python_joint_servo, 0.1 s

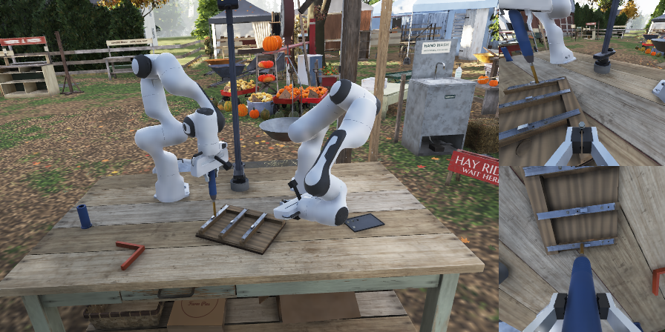R joints 24 -20 19 155 8 43 -19, 350 -102 229, 1 -1 -100, 82 -58 1, 32. L joints -43 46 46 122 21 84 38, 425 196 124, -75 -64 -19, -65 76 0, 2. Camera 1645 69 798, -93 -1 -38, 1 100 -5
right.servo_j([0.418, -0.344, 0.329, 2.713, 0.140, 0.759, -0.326])
right.gripper.move(0.032)
left.servo_j([-0.754, 0.811, 0.807, 2.136, 0.364, 1.469, 0.656])
left.gripper.move(0.002)

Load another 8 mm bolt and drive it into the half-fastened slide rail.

right.servo_j([0.422, -0.377, 0.321, 2.684, 0.144, 0.825, -0.330])
right.gripper.move(0.000)
left.gripper.move(0.000)
